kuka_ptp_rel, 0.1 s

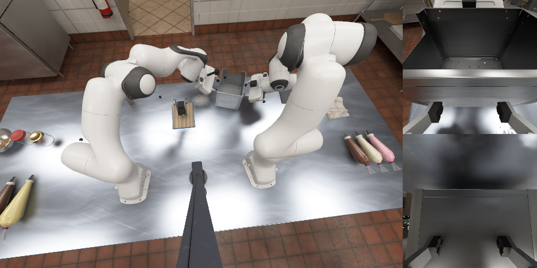R joints 2 22 -20 140 84 68 -158, 514 -362 94, 29 82 -50, -94 33 0, 76. L joints 24 54 19 85 65 48 -125, 575 -183 91, -28 -81 -51, -94 33 0, 76. Camera -102 -6 889, 39 -4 -92, -11 -99 0

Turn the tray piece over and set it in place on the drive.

R: PTP_REL {A1 -0.06, A2 -0.76, A3 -0.17, A4 -0.03, A5 -0.97, A6 0.49, A7 0.76}
L: PTP_REL {A1 -0.10, A2 -1.03, A3 -0.02, A4 0.97, A5 1.27, A6 -0.05, A7 -0.57}
L: GRIP(75.8)
